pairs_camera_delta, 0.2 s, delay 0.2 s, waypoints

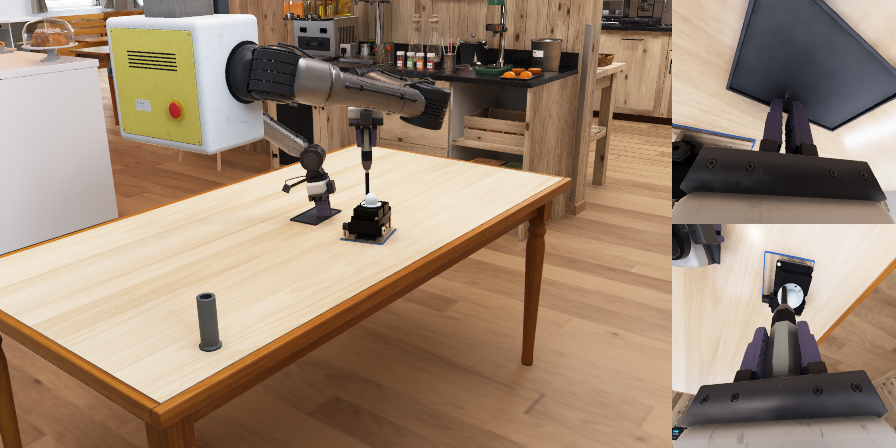R 85 -231 1974, 4 93 36, 100 -2 -5, 30. L -36 -38 2174, 19 94 30, 22 -33 92, 8. Base. Camera 733, -3 -94 -34

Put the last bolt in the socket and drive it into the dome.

R: position x=-2 y=+6 z=+0 rotation rx=-0.1 ry=-0.1 rz=+0.0 grip=-30 | L: position x=+0 y=+9 z=+3 rotation rx=+0.1 ry=+0.0 rz=-0.1 grip=+1 | base forward=+0 left=+0 turn_left=+0.0
